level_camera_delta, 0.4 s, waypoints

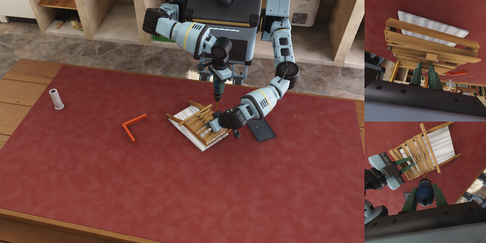R 130 987 1101, -1 100 0, -45 0 89, 36. L 93 1138 1026, -45 71 54, -77 -1 -63, 17. Base. Camera 1241, -2 74 67, 100 3 0

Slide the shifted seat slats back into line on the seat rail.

R499515500501500499490 L502501498501500500483 B500500500
